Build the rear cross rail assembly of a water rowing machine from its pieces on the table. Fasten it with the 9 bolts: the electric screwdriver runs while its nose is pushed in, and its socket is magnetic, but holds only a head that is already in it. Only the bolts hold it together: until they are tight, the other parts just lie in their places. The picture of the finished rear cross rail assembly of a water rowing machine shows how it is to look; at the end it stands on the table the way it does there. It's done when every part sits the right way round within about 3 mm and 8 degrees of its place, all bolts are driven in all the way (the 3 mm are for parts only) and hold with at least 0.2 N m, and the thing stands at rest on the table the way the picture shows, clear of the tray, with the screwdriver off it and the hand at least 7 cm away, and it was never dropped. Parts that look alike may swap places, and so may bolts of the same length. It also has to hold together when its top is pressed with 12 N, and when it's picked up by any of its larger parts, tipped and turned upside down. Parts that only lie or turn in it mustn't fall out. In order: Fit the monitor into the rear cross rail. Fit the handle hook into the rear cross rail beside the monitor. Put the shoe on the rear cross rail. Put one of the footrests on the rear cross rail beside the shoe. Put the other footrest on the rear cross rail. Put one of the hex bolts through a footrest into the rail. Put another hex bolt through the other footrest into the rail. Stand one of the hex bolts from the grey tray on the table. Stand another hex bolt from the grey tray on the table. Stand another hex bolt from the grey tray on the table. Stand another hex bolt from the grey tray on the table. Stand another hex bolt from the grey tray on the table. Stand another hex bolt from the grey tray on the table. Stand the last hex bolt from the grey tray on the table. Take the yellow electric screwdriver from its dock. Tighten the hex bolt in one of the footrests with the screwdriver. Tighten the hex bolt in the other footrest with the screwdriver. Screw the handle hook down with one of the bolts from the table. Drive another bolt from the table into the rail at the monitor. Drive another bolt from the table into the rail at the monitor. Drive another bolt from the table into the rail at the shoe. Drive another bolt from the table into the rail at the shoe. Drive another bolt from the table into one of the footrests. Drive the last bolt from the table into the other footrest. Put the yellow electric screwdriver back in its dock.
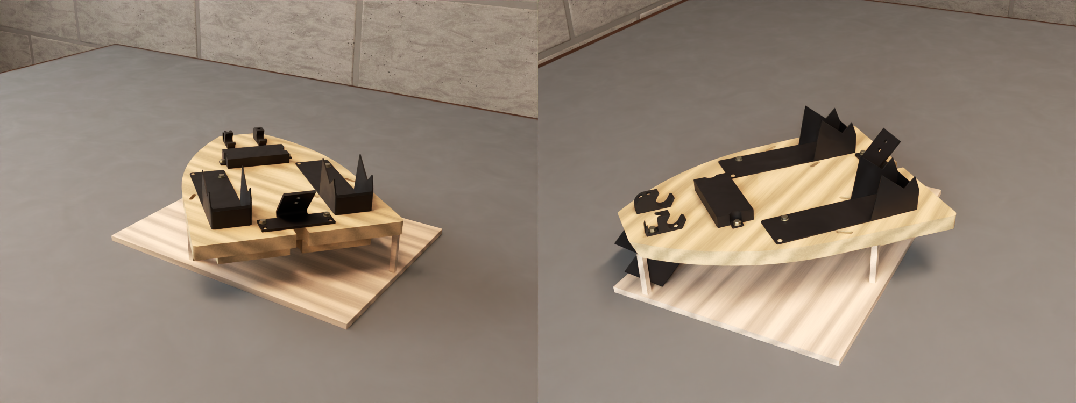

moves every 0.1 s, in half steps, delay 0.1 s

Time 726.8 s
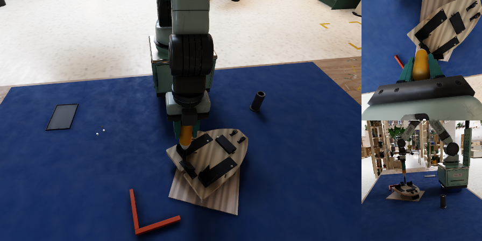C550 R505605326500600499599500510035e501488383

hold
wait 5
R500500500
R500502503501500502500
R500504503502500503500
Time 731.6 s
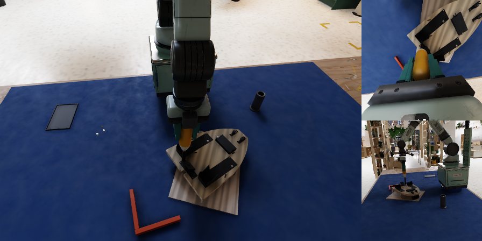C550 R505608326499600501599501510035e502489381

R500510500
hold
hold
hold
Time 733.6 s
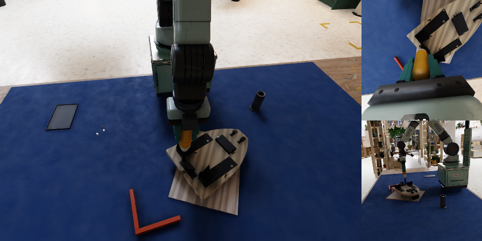C550 R505609326499600501599501510035e502490380

hold
R500506500
hold
hold
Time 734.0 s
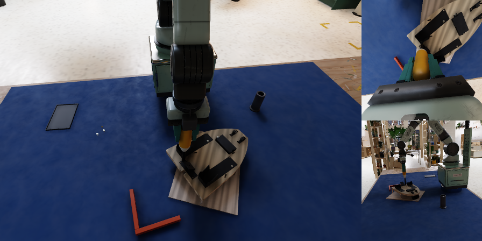C550 R505609326499600501599501510035e502490380

hold
R500508500
hold
hold
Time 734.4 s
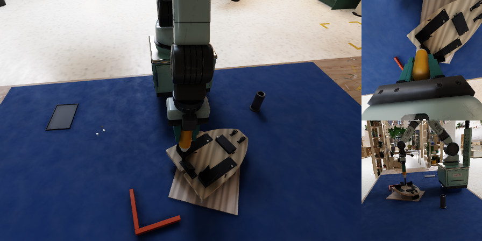C550 R505609326499600501599501510035e502490380

hold
hold
hold
hold
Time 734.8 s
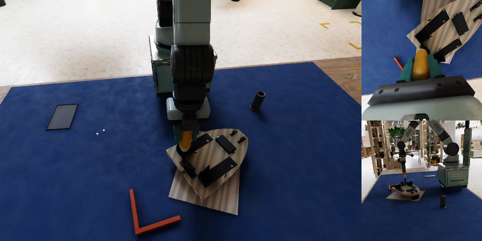C550 R505609326499600501599501510035e502490380

R500508500
hold
hold
hold
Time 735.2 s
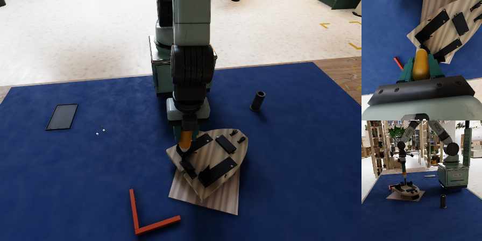C550 R505610326499600501599501510035e502490380

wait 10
R500502500499496498500
R498498501499494498500
R501496502498496501500
R501494502498498501500
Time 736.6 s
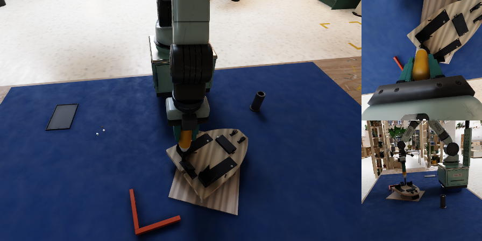C550 R505609326499600501599501513035e502489381

R500490500
R499484498
R499478498
R500478500
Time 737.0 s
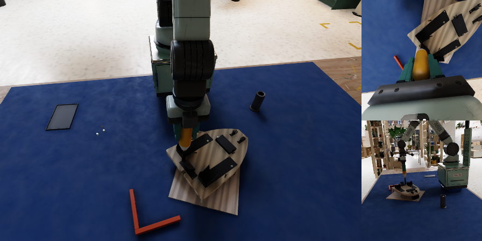C550 R505607326499600500599501513035e502488382

R500474500
R500472500
R500474500
R500478500
